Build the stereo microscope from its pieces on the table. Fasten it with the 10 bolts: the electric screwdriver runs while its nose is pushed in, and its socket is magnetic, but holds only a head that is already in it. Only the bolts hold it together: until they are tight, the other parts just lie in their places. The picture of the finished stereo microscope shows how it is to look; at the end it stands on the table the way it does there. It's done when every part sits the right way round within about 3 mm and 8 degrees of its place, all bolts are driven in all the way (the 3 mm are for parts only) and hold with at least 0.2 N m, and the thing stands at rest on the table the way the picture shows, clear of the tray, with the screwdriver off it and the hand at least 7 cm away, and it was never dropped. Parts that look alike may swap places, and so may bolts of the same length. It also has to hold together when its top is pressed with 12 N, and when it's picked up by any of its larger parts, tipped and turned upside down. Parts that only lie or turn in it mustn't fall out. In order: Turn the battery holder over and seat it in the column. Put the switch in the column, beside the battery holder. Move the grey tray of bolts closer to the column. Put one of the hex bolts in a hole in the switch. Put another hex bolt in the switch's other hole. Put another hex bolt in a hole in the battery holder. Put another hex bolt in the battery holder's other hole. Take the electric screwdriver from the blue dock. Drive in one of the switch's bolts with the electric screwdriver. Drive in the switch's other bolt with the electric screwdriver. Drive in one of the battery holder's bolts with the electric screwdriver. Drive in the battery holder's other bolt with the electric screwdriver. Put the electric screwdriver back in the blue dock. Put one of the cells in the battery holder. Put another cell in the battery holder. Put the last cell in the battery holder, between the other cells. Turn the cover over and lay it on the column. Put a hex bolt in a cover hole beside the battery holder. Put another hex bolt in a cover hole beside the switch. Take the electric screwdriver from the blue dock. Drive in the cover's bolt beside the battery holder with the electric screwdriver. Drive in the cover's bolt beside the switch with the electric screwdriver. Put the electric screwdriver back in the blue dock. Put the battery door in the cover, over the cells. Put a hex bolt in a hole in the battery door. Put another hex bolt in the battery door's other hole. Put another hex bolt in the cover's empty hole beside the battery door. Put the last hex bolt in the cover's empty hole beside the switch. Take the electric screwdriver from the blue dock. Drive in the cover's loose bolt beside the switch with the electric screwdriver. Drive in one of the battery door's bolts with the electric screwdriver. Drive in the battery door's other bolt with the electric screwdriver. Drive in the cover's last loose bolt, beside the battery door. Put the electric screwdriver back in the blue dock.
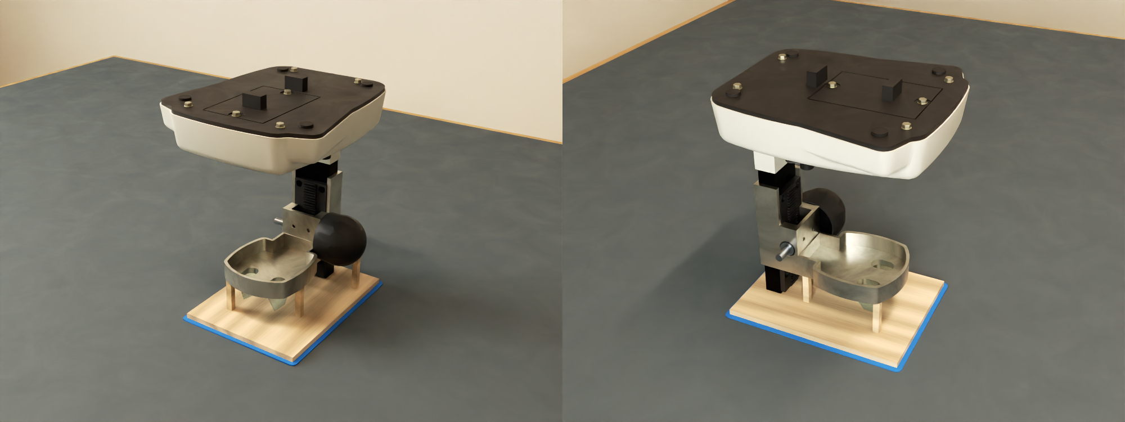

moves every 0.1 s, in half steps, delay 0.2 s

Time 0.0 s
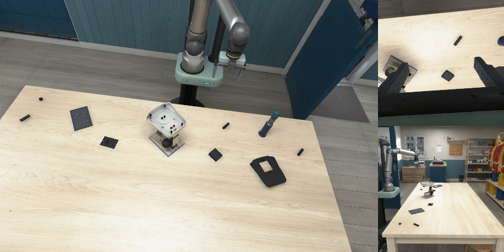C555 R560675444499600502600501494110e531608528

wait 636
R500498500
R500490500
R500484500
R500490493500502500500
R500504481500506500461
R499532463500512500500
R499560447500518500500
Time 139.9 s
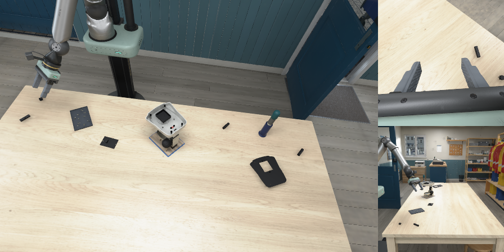C555 R345693418451570449427499569067e399585502

hold
hold
hold
hold
hold
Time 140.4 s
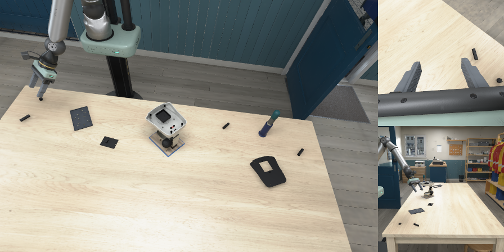C555 R343693418451570449427499569067e398585501

hold
hold
hold
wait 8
R498502501498502497500
R496508505497508490500
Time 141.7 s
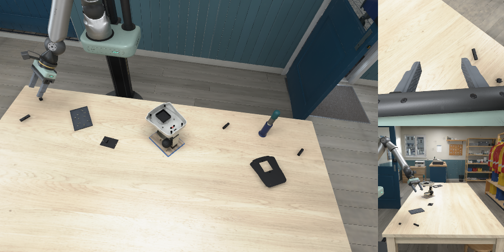C555 R343693418451570449427499569067e398585501

R490518511494520478500
R484526516492530467500
R478534522491540457500
R478536525490546452469
R478536525491550454500
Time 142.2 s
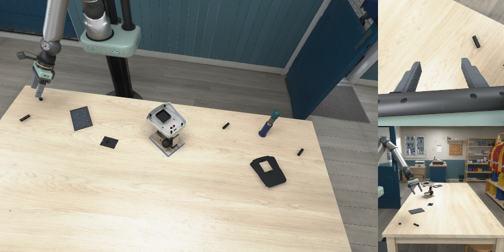C555 R340698420456577453442516580067e394585500

R480538526492550456500
R480540528497552455500
R478538529498556454500
R479538527499558456500
R481538527503558459500
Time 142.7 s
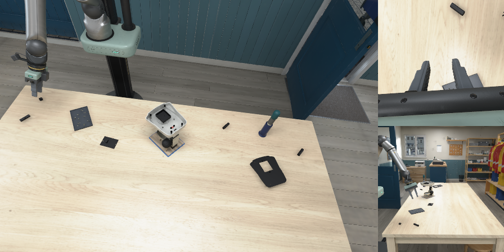C555 R333710429475591467506535593036e362585501

R479538527507558461500
R475538529508558463500
R477536528510560466500
R477536528513562467500
R479536527518562468500
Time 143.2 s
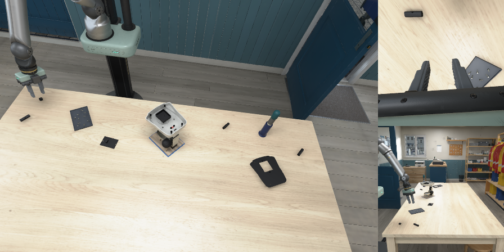C555 R326720436495598482566517573036e341592502

R477536528519562470500
R477536528521562473500
R475536529525560476500
R477534528528560476500
R479534527529560478500
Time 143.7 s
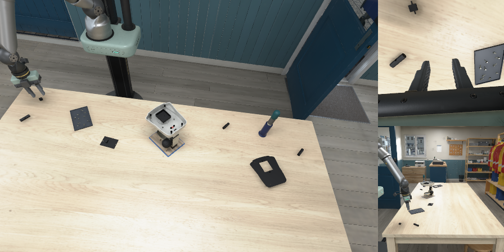C555 R320730444516599498596485522036e330602500

R479534527531558482500
R479534527535558484500
R477534528538560486500
R477534528541558487500
R477534528542556489500
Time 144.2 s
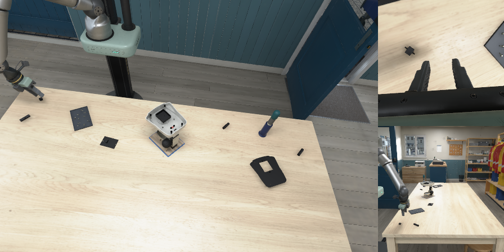C555 R314739452536592514587472459036e323615493

R479532527544554492500
R479530527545550494500
R481528523539542495500
R486520515528528497500
R491510508518516499500
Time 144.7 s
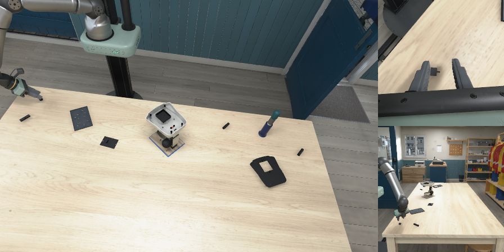C555 R309747459552581526556491418036e320629487

R498504504507508500500
hold
R500500500
hold
hold
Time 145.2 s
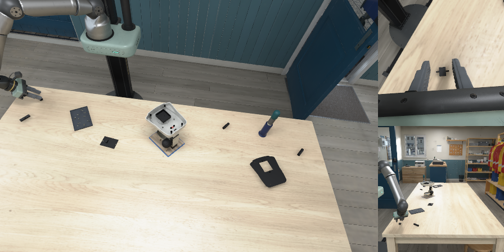C555 R307749460556578529547500412036e319636485

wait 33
R500502500500500500497
R500504500500500500508
R497508499
R493516497
R492522495
R496522498500502500500
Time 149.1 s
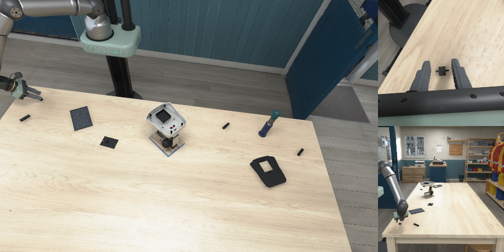C555 R307750460556578529547500412034e318637485

R497516499500502500503
R499508498
R500504500500500500497
hold
R500502500500500500497
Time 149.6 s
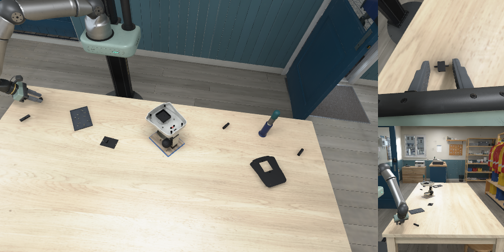C555 R306755460556578529546500411037e317641485

hold
R500500500500500500497
hold
R500500500500500500497
R500500500
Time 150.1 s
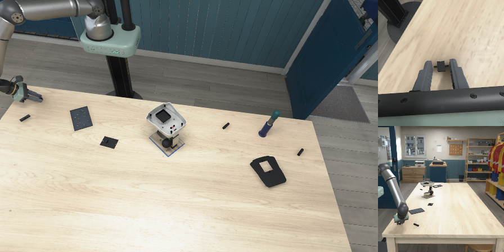C555 R306755460556578529546500411028e317642485

R500500500500500500497
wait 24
R500498500
R500496500497500507500
R500492500491500520500
R500492500483500534500
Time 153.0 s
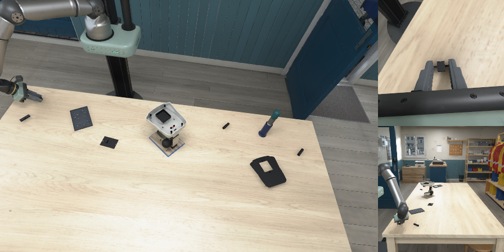C555 R306755460556578528546500411025e317641485

R500494500476500549500
R500496500474500558500
R500496500471500561500
R499500498470500562500
R497500499470500562500
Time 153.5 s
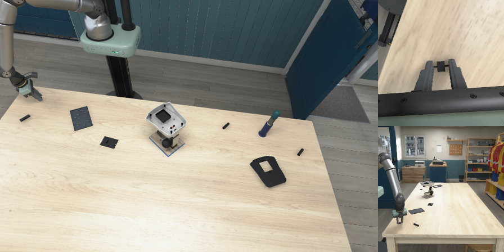C555 R307754460519598510546501411025e328621485

R499500498471500561500
R497500499471500561500
R496502498473500556500
R496504498477500547500
R499506498484500533500
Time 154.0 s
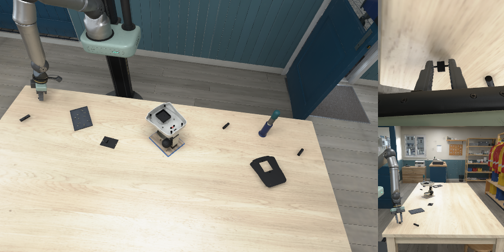C555 R307754460463591482546501411025e347612479

R500508500493500516500
R498508501499500505500
hold
hold
hold
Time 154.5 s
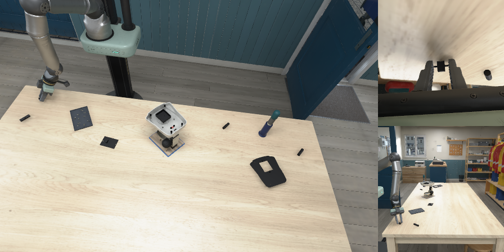C555 R306755460446580474545502411025e356620471

hold
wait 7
R500500500500500500511
hold
hold
hold
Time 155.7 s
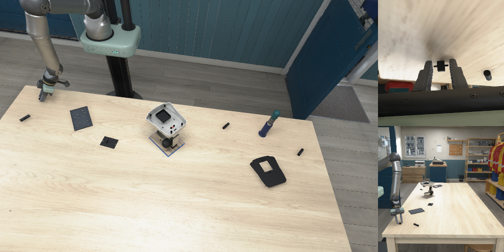C555 R306756459446580474545502411036e356621471

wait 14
R500498500
R500492500
R500484500
R500482500498504497500
R500482500495510491497
R500486500490524483508
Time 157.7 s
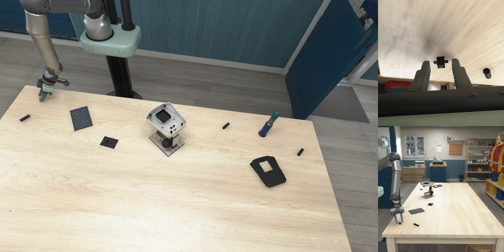C555 R306753459446580474545501411036e356618473

R500492500486536473508
R499496498484546465508
R500498500485554463500
R500498500486560462500
R500500500487562463500
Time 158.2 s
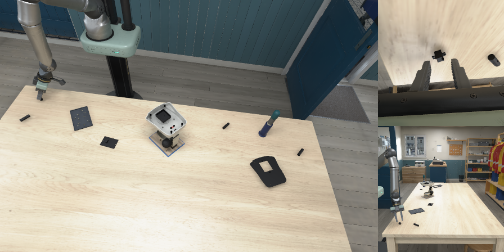C555 R307751459456587479518486403034e349611479

R500498500490562464500
R500498500494564466497
R500498500498564469500
R502498499500564469497
R502498499502560473500
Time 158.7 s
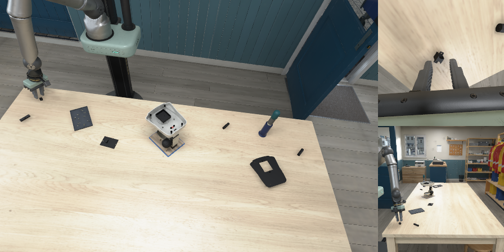C555 R307750459479597489454480413028e346609483

R502498499505554476500
R500498500506540483500
R499498503504524491500
R501500502502512496500
hold
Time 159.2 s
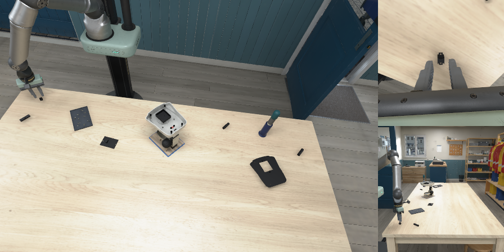C555 R307749459499600498414498449025e355616474

hold
R500500500500500500500
hold
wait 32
R500500500500500500496
R500502500
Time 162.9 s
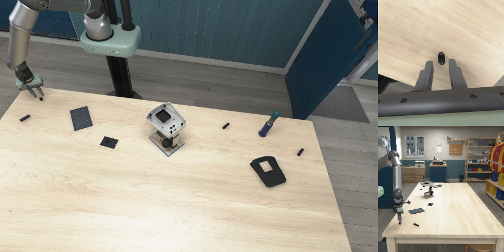C555 R307749459501600499411500454025e356616473

R500506500
R500514500
R499524498
R499526498
R498520501
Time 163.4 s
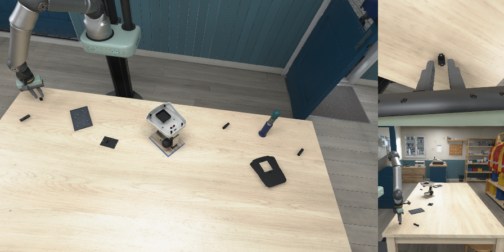C555 R307751459501600499411500454021e355617473

R498512501
hold
R500502500
R500502500500500500478
hold
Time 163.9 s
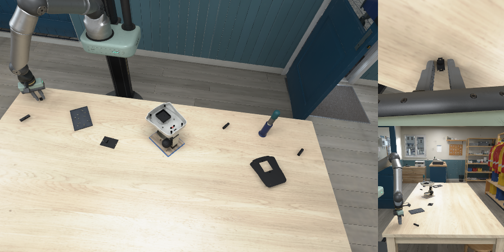C555 R306755459501600499411500454021e353621472

hold
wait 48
R500498500
R500494500
R500486500
R500480500
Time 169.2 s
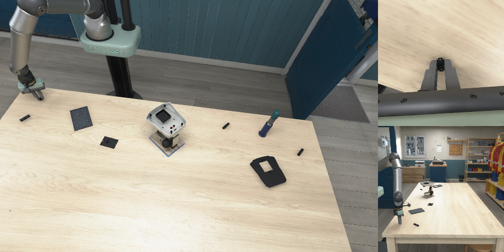C555 R306755459501600499411500454012e353621472

R500474500
R500472500
R500470500
R500474500
R500484500
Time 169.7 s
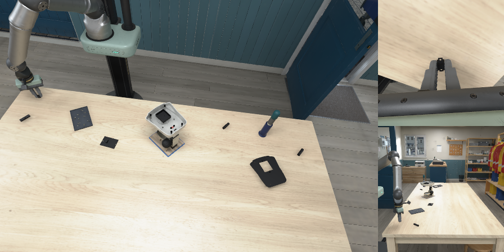C555 R307749459501600499411500454012e356617473

R500492500
hold
hold
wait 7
B500503500
B500509500
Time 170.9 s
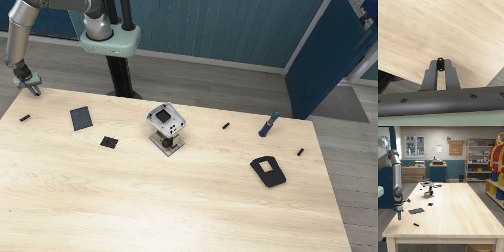C555 R307745458501600499411500454012e357614474

B500518500
B500526500
B500534500
B500541500
B500548500
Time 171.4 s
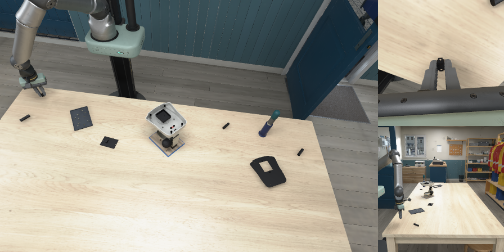C555 R315745458501600499411500454012e364614474

B500554500
B501559500
R500500500 B501562501
B500565501
B500568500
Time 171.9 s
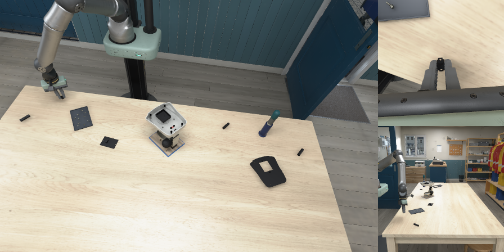C555 R345745455501600499411500454012e392614471

B501569500
B501569500
B500568500
B500566500
B501563500
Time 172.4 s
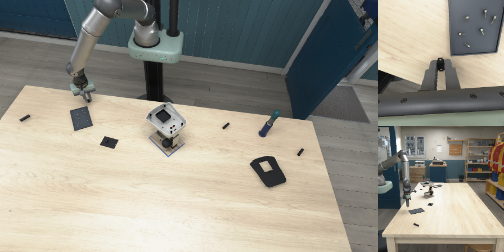C555 R382745452501600499411500454012e429614469

B501559500
B500554501
B500549501
B500543500
B501536500
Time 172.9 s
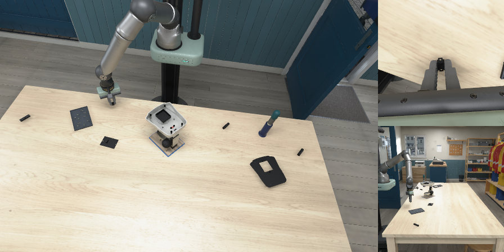C555 R416745450501600499412500453012e464614466

B501528500
B500519500
B500511500
hold
hold
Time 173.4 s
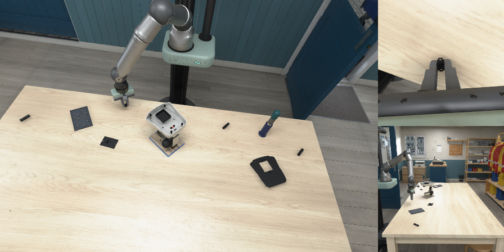C555 R432745448501600499412500453012e482614464

hold
hold
hold
hold
hold
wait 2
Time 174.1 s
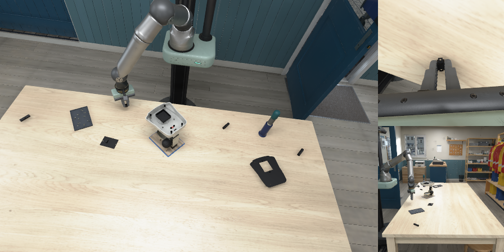C555 R432745448501600499412500453012e483614464

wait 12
R500498500500498500500
R500496500500496500500
R502488499500486500500
R503474498498468501500
R505458497499452503500
R508448493499440503500
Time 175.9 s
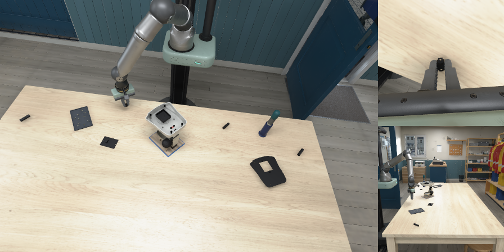C555 R432743448501600499416500446012e483613465

R513444487499432503500
R517444485499428503500
R522446482500428504500
R524448481500428504500
R526450477500428504500
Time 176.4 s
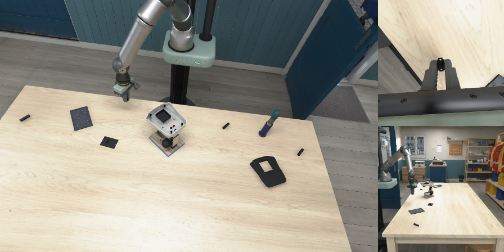C555 R436729446499600498463497407012e485601474

R528452476500430504500
R531456474502430503500
R532458476503430505500
R533458473501430506500
R535458472501430506500
